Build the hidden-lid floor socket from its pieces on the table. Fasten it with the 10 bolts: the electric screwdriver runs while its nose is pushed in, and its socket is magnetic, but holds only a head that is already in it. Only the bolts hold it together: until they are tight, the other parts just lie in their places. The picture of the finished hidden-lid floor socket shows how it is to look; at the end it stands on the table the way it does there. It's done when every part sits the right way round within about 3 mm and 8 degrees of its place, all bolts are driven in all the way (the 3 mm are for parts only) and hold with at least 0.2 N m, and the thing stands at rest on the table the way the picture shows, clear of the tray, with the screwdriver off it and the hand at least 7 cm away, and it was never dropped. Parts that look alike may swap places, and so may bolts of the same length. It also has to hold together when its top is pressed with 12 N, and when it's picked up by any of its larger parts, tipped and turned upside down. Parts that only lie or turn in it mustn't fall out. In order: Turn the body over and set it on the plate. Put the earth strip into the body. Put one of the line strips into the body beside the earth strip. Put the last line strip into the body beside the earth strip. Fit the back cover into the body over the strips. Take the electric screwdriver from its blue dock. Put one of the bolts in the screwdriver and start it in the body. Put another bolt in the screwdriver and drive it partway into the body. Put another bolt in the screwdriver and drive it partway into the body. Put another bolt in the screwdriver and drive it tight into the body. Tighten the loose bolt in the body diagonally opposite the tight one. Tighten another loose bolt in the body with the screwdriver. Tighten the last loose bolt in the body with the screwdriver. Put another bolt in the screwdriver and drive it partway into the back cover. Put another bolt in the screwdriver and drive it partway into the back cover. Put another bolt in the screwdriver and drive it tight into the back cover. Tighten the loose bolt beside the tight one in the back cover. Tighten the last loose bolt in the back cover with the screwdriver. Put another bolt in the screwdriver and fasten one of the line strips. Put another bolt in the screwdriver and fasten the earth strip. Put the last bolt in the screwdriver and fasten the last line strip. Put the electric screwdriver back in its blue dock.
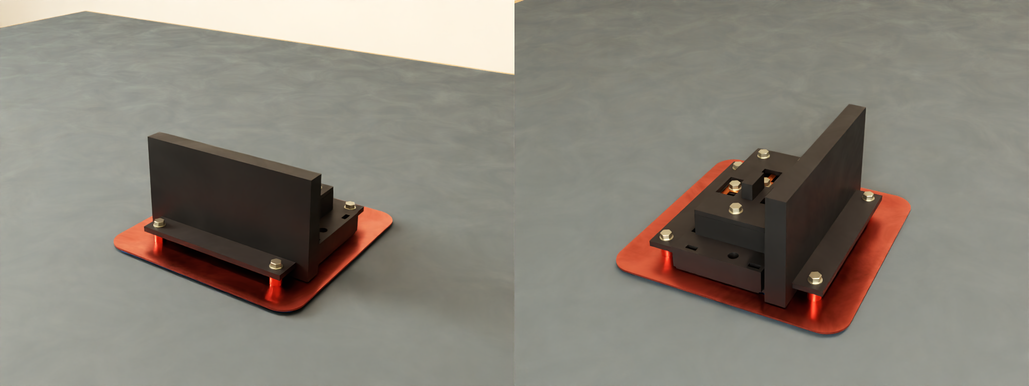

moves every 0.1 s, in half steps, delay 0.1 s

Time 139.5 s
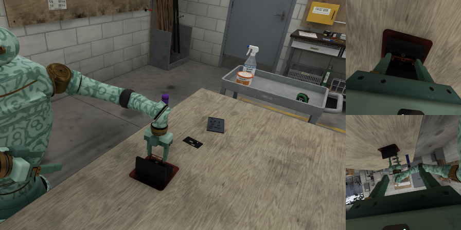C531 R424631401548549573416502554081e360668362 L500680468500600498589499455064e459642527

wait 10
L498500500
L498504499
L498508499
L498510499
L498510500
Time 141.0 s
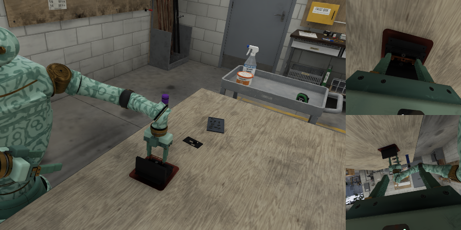C531 R424631401548549573416502554081e360668362 L500681468500600498589499455064e459642527

L498510500
L498508500
L498508500
L498508500
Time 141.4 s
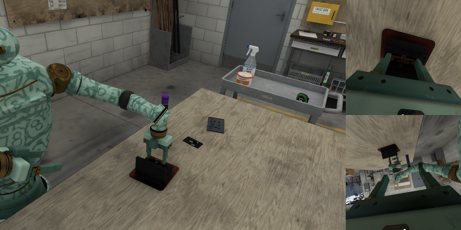C531 R424631401548549573416502554081e360668362 L500683468500600498589499455064e458644527

L500508500
L500508500
L500506500
L498502500
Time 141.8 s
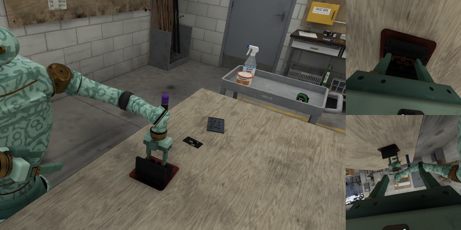C531 R424631401548549573416502554081e360668362 L500685468500600498589499455064e458645527

L498500500
hold
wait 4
L500498502
hold
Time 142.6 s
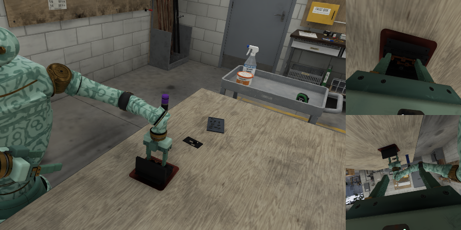C531 R424631401548549573416502554081e360668362 L500686468500600498589499455064e457645527

L500500502
hold
hold
L500498500
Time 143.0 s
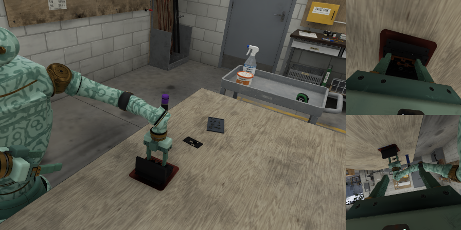C531 R424631401548549573416502554081e360668362 L500686468500600498589499455064e457645527

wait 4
L498498500501500498514
L498498500501500498507
L498498500500500500500
hold
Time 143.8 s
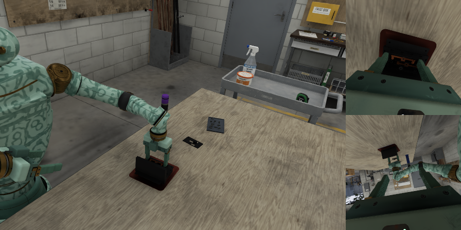C531 R424631401548549573416502554081e360668362 L500686468501600498589498455073e457645527

L500500502
hold
hold
hold
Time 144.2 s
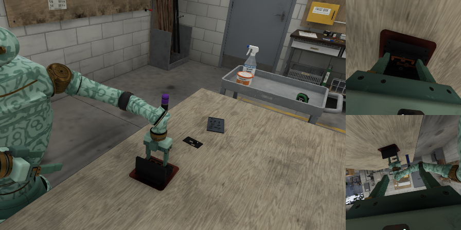C531 R424631401548549573416502554081e360668362 L500686468501600498589498455071e457645527

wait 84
R498500499500500502500
R496506493500504508500 L498496500
R491514482503512518500 L498494500
R487526464505522534500 L498492500
R481538451506530548500 L498492500
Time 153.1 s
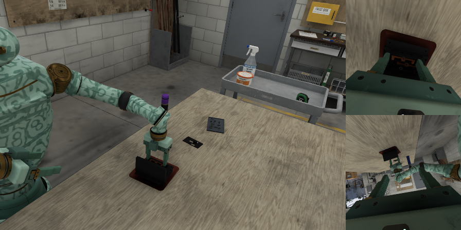C531 R423633399548551571419495558081e358667360 L500685468501600498589498455071e457645527

R478546440507538558500 L500490500
R475548436506544563500 L500488500
R474550432504548563500e445458446 L500486500
R473548435503552559500 L500484500
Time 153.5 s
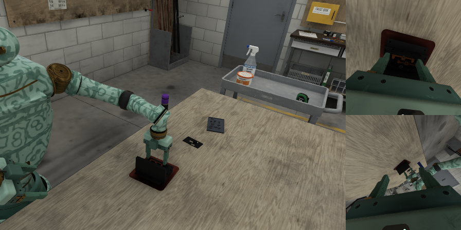C531 R420642388542565563441467574081e346660347 L500684468501600498589498455071e458644528

R473546435502554555500 L500482502
R473546435499558554500 L500480500
R473546435496560550500 L500478500
R473544435494562549500 L500478500
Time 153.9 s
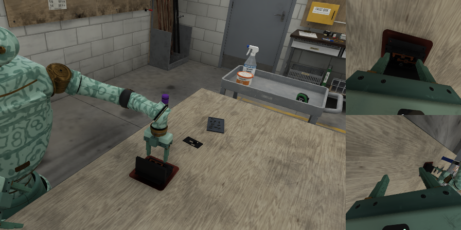C531 R414653373533580550493450586081e335651338 L500680468501600498589498455071e459641528

R472546431493564545500 L498478500
R471546429492566541500e473472484 L498480500
R472546431489568538500 L498482500
R472546431487570536500 L500482502
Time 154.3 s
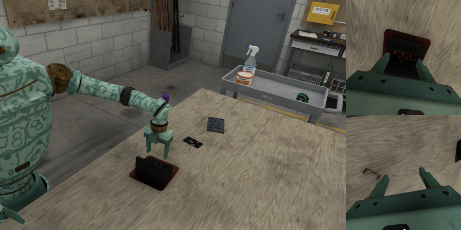C531 R406666356520593532556463574081e328643333 L500675468501600498589498455071e460639528

R470546431484572533500 L499484502
R470546433482570527500 L498488500
R474542439483566523500 L498490500
R477536444482558519500 L500492500
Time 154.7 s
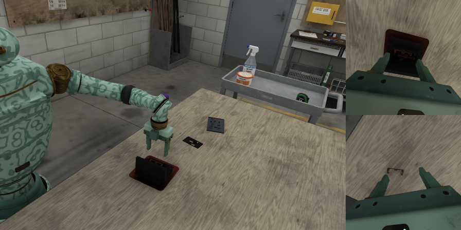C531 R400674342509598516590485542081e324638331 L500672468501600498589498455071e460637528

R484524461487540512500 L500494500
R491512480491524506500 L498496500
R493506489495512503500 L498496500
R497502495499506502500
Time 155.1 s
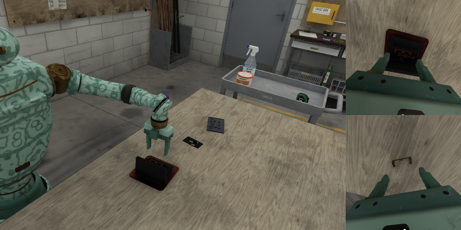C531 R395681332501600503600499507081e324637330 L500671468501600498589499455071e461636528

R497502497
R500502498500502500500 L500498500
hold
hold
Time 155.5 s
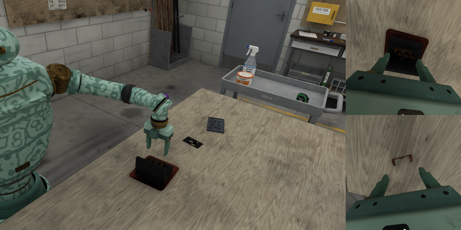C531 R394682331499600502600501501081e324637330 L500671468501600498589498455071e461636528

hold
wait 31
R499504502
R500510506
R499520513500498500500
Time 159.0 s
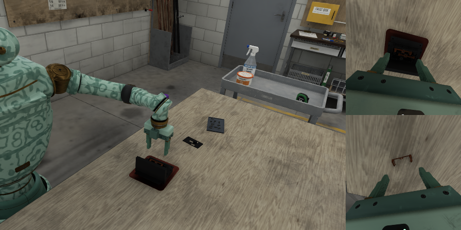C531 R394683331500600502600500501081e323637330 L500671468501600498589498455071e461636528

R500528515
R501534512
R500536508502498500500e501526510
R499532504
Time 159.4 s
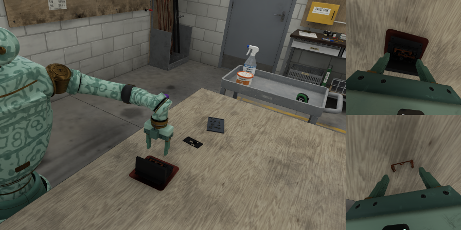C531 R394690334499600502600501502081e323640332 L500671468501600498589498455071e461636528

R499526502500500500500
R499518502
R499512502
R500506500
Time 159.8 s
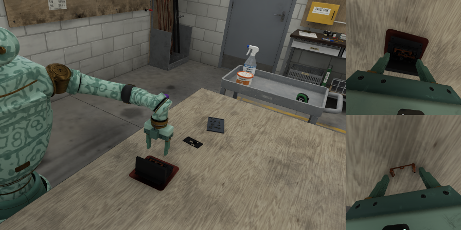C531 R394695334499600503600501503081e323644333 L500671468501600498589498455071e461636528

hold
hold
R498498500500500500496
hold
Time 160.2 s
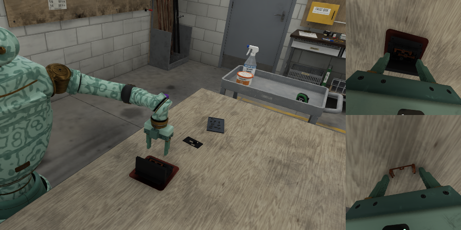C531 R394696334499600503600501503081e323645333 L500671468501600498589498455071e461636528

R500498500500500500496
R500500500
R498500500500500500496
hold
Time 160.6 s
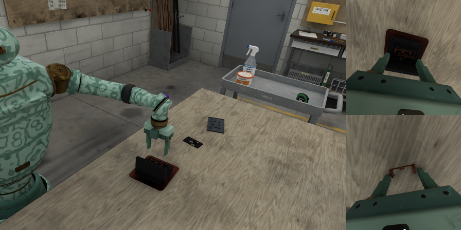C531 R394696334499600503600501503069e323645333 L500671468501600498589498455071e461636528

R500498500500500500496
hold
R500498502500500500496
hold
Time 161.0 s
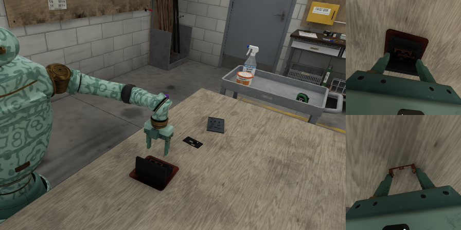C531 R394696334499600503600501503064e323645333 L500671468501600498589498455071e461636528

R498500500
hold
R498498500500500500496
hold
hold
R500500500
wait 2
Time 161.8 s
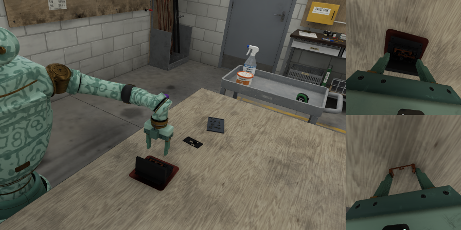C531 R394696334499600503600501503064e323645333 L500671468501600498589498455071e461636528

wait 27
R500494500 L493496498498500500509
R498486500 L486494493
R499474502 L474488486495502503500
R499464504 L461480475491502506500
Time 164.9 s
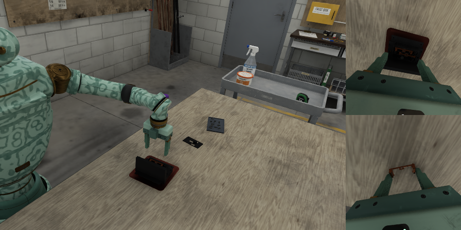C531 R394694334499600503600501503064e323644333 L499670467501600497589498455080e461635528

R503454514502502500500 L447474464489502507500e501498498
R509450529507506496500 L437470454486502510500
R518450547511510495500 L431468450484504510500
R528452567514516492500 L428464446484504510500
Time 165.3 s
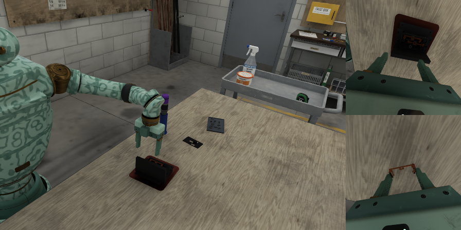C531 R395685337500600505600499501064e324640331 L488665460496599489589499454080e461634528

R534456582516518492500 L428464444484502510500
R536460590518518491500 L426466447484502510500
R534462592520520491500 L427466449484504510500e504506476
R534460592523520492500 L429466448484504510500
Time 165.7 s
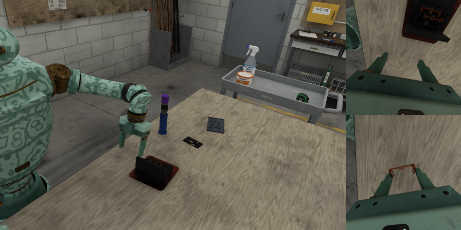C531 R402676354508599515599494488064e330637331 L473658448489597478588499452080e462633525

R536456592523518492500 L428468446484502510500
R536456592523518492500e546506511 L427468449482502511500
R537456594523520494500 L425466449482504511500
R537458596523518494500 L426466447484504510500
